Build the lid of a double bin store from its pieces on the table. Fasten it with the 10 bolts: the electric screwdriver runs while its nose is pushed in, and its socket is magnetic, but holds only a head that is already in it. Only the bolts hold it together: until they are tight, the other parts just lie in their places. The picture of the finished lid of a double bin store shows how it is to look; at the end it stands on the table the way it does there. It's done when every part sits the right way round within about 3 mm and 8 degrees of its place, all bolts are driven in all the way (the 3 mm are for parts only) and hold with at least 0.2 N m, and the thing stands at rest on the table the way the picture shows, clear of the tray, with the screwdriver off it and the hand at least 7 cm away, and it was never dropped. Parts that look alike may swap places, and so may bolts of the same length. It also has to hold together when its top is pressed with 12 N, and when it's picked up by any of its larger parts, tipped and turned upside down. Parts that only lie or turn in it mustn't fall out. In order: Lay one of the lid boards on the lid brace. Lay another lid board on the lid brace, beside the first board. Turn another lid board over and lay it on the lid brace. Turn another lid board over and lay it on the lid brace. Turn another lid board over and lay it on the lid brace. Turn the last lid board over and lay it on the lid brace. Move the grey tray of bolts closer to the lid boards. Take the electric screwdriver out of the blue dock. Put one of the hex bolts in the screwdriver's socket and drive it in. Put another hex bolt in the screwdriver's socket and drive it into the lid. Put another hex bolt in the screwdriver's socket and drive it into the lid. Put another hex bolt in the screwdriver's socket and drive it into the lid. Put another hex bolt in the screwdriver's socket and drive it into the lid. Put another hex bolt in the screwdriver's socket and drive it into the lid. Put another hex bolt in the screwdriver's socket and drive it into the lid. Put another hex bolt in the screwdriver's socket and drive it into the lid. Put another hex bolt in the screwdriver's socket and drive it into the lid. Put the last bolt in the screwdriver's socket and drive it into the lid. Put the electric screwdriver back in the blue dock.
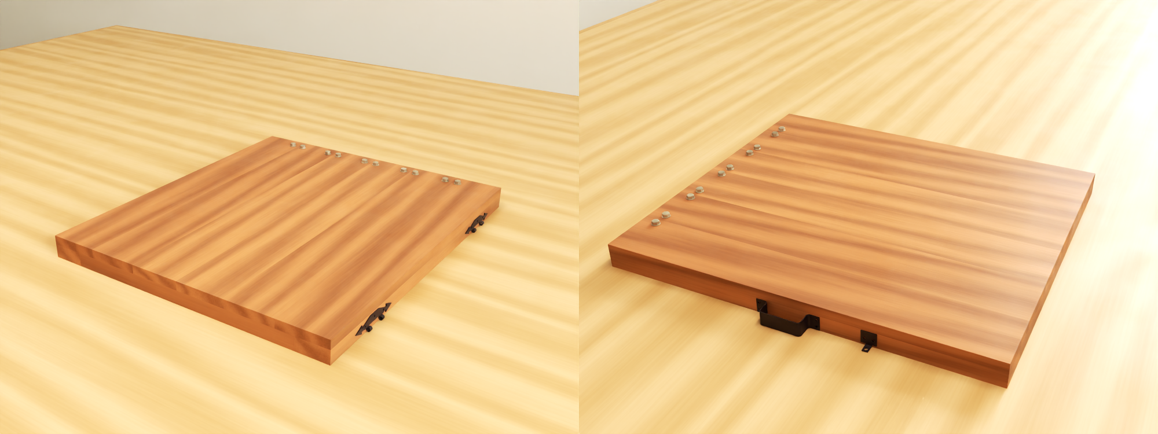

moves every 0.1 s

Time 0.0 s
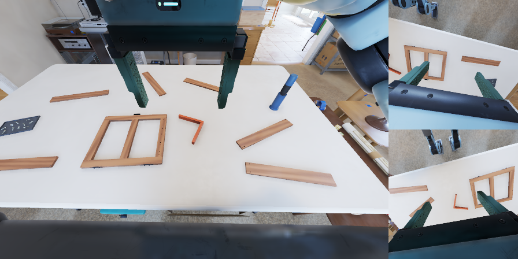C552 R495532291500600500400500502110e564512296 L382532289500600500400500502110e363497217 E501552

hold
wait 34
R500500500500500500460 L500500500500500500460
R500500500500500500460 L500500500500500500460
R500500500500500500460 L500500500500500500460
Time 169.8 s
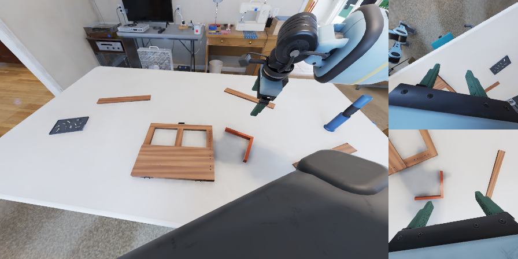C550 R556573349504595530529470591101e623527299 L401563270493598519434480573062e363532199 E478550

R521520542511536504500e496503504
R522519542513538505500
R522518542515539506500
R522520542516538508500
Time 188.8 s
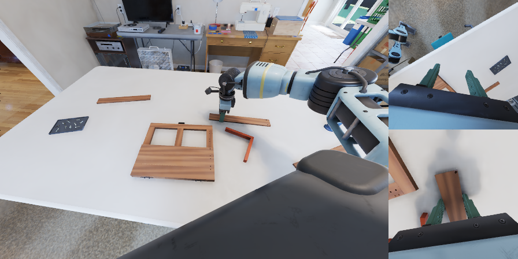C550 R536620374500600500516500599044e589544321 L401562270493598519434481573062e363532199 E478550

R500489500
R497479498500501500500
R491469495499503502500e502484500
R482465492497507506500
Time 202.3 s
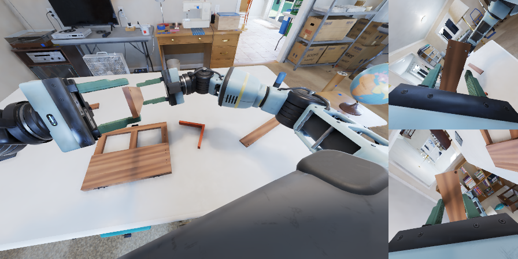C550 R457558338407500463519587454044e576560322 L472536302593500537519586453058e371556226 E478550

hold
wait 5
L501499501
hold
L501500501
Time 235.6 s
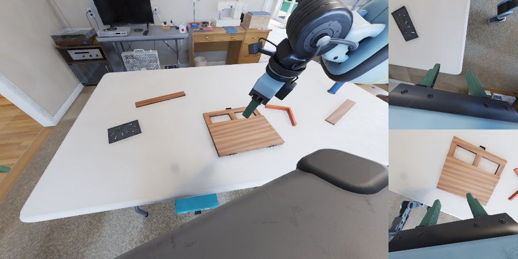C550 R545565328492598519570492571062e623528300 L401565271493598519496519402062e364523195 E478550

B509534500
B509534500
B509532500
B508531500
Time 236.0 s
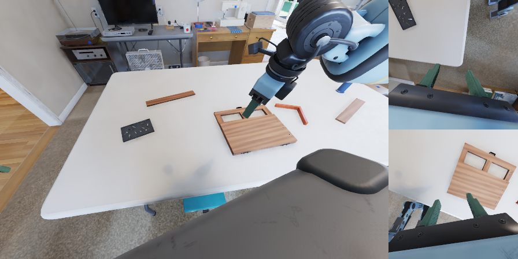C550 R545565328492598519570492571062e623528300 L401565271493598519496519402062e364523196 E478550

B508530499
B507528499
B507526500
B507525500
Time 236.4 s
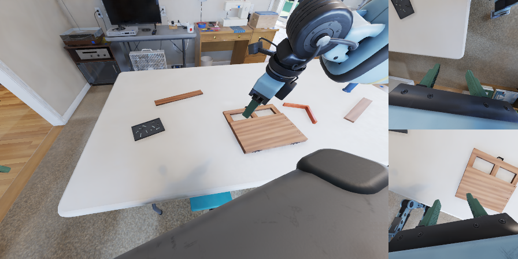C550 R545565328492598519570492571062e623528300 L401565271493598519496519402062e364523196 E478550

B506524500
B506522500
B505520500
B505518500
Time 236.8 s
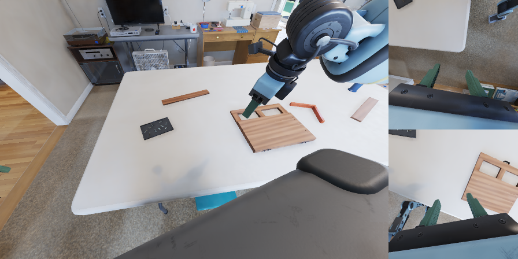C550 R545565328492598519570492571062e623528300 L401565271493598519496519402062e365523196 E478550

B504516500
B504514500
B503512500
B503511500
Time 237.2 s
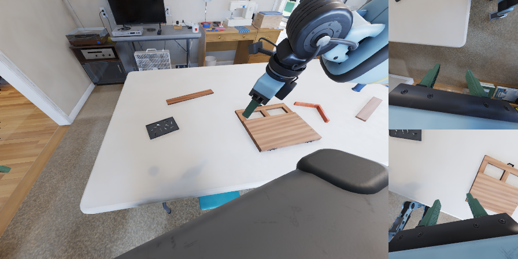C550 R545565328492598519570492571062e623528300 L401565271493598519496519402062e364523196 E478550

B502509500
B502506500
B501504500
hold
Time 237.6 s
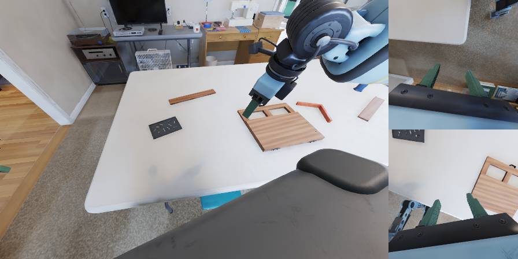C550 R545565328492598519570492571062e623528300 L401565271493598519496519402062e364523195 E478550

B501501497
B502500489
B503500478
B505501467
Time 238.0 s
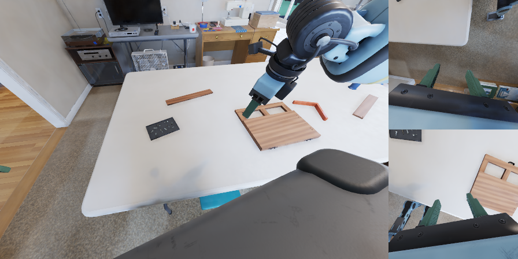C550 R545565328492598519570492571062e623528300 L401565271493598519496519402062e364524196 E478550

B506501457
B508501448
B509501440
B510501433
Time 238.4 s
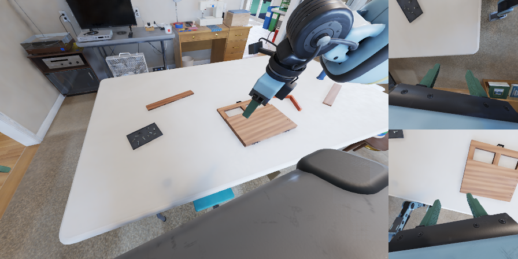C550 R545565328492598519570492571062e623528300 L401565271493598519496519402062e364523196 E478550

B510500428
B511500425
B511501424
B511501423
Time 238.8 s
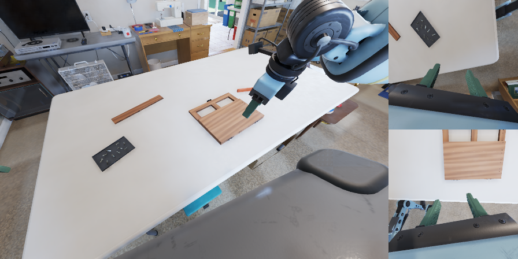C550 R545565328492598519570492571062e623528300 L401565271492598519496519402062e364523196 E478550

B511500424
B511500428
B510501434
B508501440
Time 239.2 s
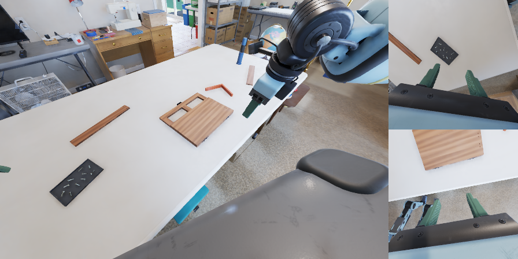C550 R545565328492598519570492571062e623528300 L401565271492598519496519402062e364523195 E478550

B507501448
B506500458
B505500468
B503500478
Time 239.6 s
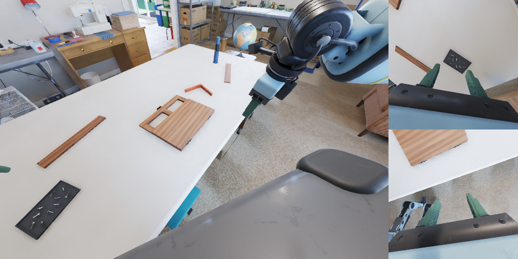C550 R545565328492598519569492571062e623528300 L401565271492598519496519402062e364523195 E478550

B501501489
hold
hold
hold
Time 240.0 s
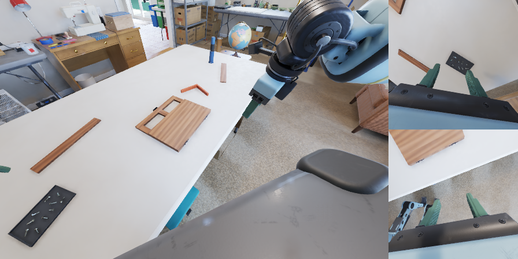C550 R545565328492598519570492571062e623528300 L401565271493598519496519402062e364524196 E478550

hold
hold
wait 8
E504500
E523500
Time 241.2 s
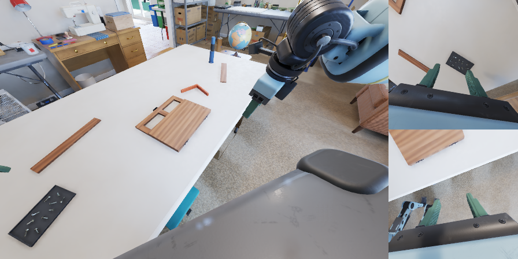C550 R545565328492598519570492571062e623528300 L401565271493598519495519402062e364523196 E478550

E554500
E586500
E605500
E605500
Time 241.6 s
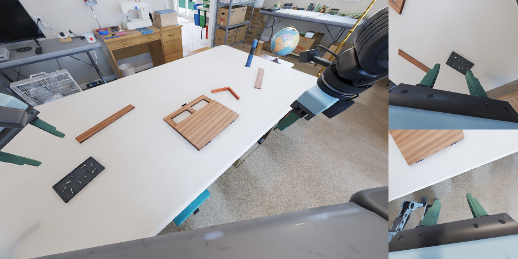C550 R572565310498598521588492547062e637528260 L417565299499598521466519408062e359523238 E495550

E585500
E552500
hold
hold
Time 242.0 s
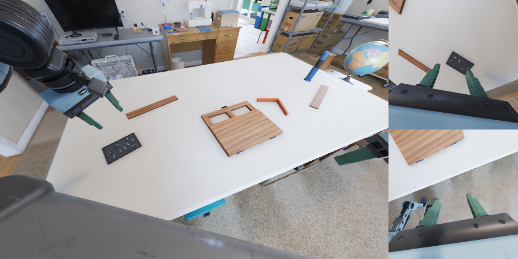C550 R591565286504598521598492520062e639528219 L440565320505598520441519422062e367523278 E512550

hold
hold
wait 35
L499502503500499500500
L497506511499497500500
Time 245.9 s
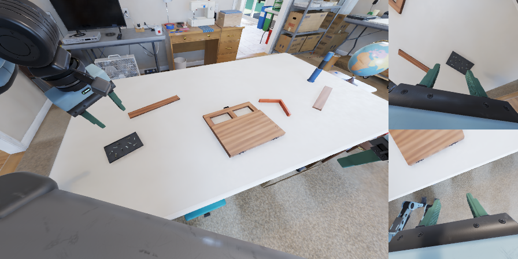C550 R592565285504598521598492519062e639528217 L440565321505598520441519422062e368524280 E513550

L494511520498493499500
L492517530498488498500
L490522537497483497500
L487524540496479497500
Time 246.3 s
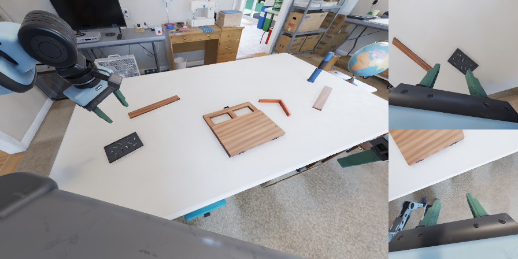C550 R592565285504598521598492519062e639528217 L437572333504598517456517412062e370526283 E513550

L485524542495476497500
L486524543495473498500e515501518
L487525545495472498500
L487524546496471498500
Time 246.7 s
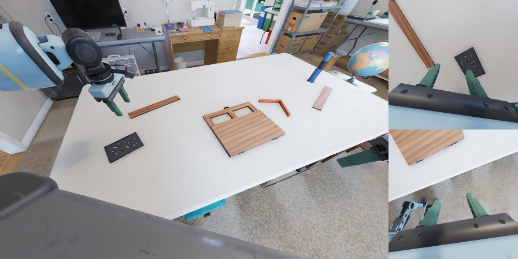C550 R592565285504598521598492519062e639528217 L431583352503599510494510401062e376528291 E513550

L487524545496472499500
L487524544496473499500
L488523541496475500500e531507524
L489521538497479500500
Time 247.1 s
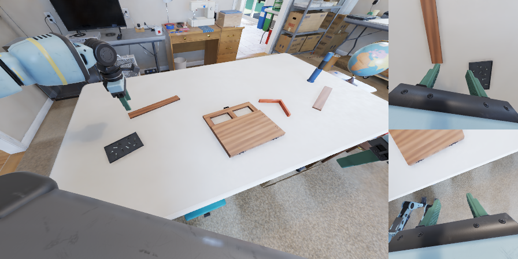C550 R592565285504598521598492519062e639528217 L425594371501600503534502406062e388531302 E513550

L490519537498482500500
L491522532499486501500
L493524526499490501500
L496522516
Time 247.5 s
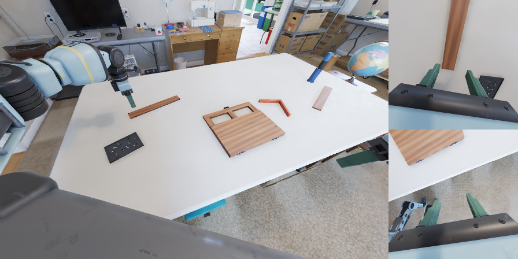C550 R592566285504598520598492519062e639528217 L421604385500600499554499416062e405538311 E513550

L499517507501498500500
L499509502
hold
hold
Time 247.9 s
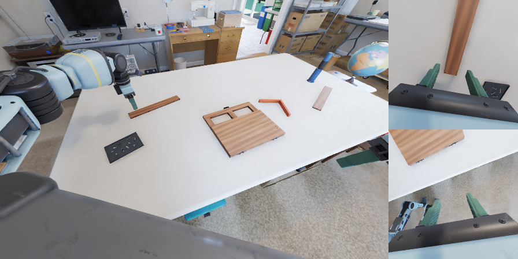C550 R592566285504598521598492519062e639528217 L421608387500600500555500417062e407541312 E513550

hold
hold
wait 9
L500501500500500500496
L498505499
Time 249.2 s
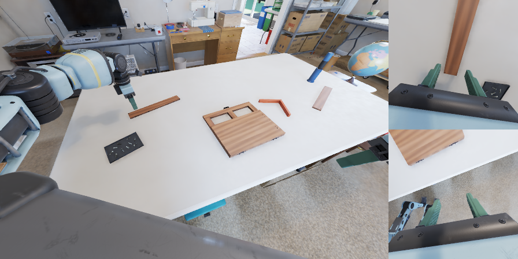C550 R592566285504598521598492519062e639528217 L420609387500600500555500417058e407541312 E513550

L496512497
L494518496
L494521497
L495521497
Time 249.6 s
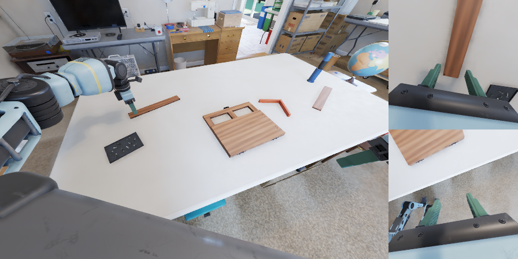C550 R592566285504598521598492519062e639528217 L418617385500600500555500416058e406545311 E513550

L496520497
L498516498e502505501
L499512500500500500500
L500506500
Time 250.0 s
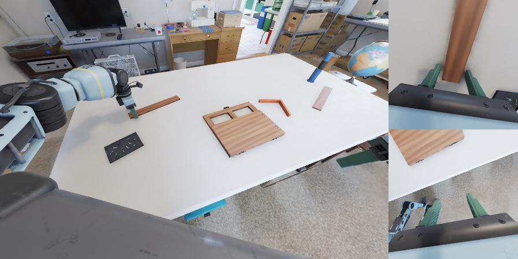C550 R592566285504598521598492519062e639528217 L417623385500600500555500417058e406548311 E513550

L500503500
hold
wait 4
L500500500500500500460
L500500500500500500460
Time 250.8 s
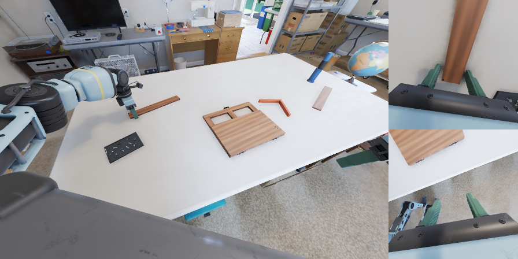C550 R592566285504598521598492519062e639528217 L417623385500600500555500416054e407548311 E513550

L500500500500500500460
L500500500500500500490
L500500500500500500490
L500500500500500500490
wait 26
L500497500
L501489499
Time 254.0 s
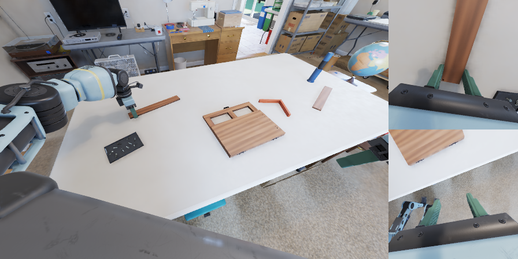C550 R592566285504598520598492519062e639528217 L417623385500600500555500416044e406548311 E513550

L504478498500501499500
L510467496500504497500
L519464492499508495500
L532468487499514491500
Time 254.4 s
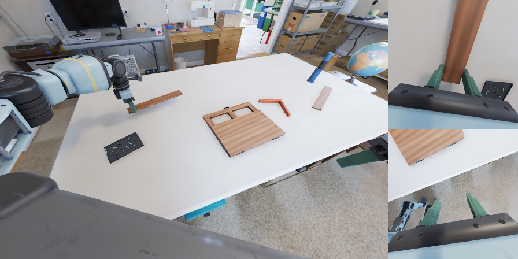C550 R592566285504598521598492519062e639528217 L422611383504600499549498413044e401541309 E513550

L541474483499519486500e488488495
L543475481500523483500
L544476481501525482500
L544477482503525481500
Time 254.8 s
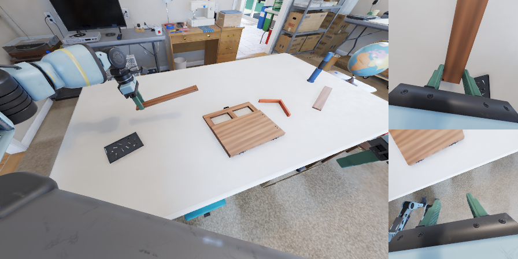C550 R592566285504598520598492519062e639528217 L440599375525597495516490402044e396538307 E513550

L543479482504525480500
L540480483506524480500
L538481484508524480500e495505497
L536480484509523479500
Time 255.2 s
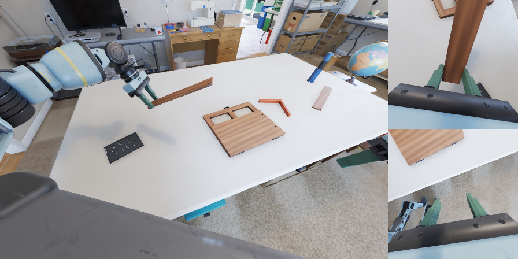C550 R592566285504598520598492519062e639528217 L458590367549586489477501403044e394540305 E513550

L536479483510522479500
L534480483512520479500
L533480484514519478500
L534479484515518478500e498511498
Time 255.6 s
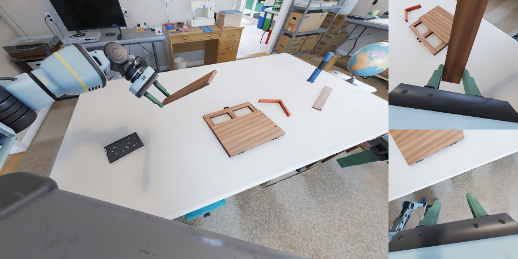C550 R592565285504598521598492519062e639528217 L474581359570569484452530418044e392545304 E513550

L534479485515517478500
L534479485516515478500
L534479484518514477500
L535478483519512477500
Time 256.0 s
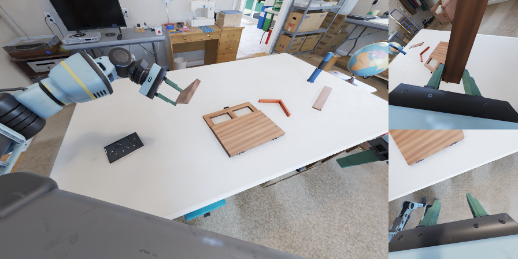C550 R592566285504598520598492519062e639528217 L489572352586547480451565442044e393552304 E513550

L537478483519510477500e507518501
L538476483520509477500
L539475483521508478500
L540475482520505479500
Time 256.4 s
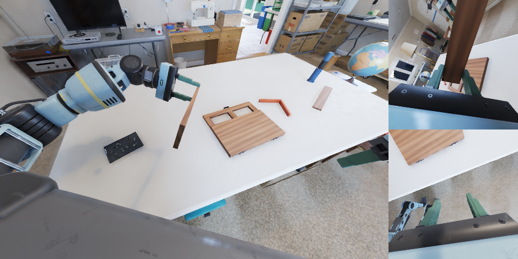C550 R592565285504598521598492519062e639528217 L505561345595522478472592473044e397560304 E513550

L539476482518503480500
L534479484514502484500e519516503
L527483487510501488500
L520487490507501492500
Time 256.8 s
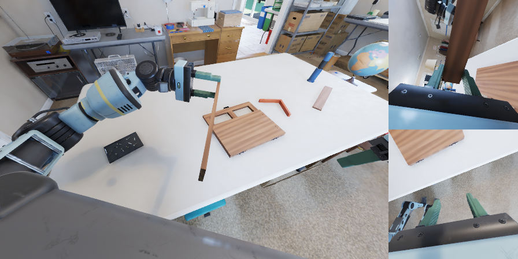C550 R592565285504598521598492519062e639528217 L520551338597503478496600496044e406567306 E513550

L513492493504500495500
L506496497
hold
hold
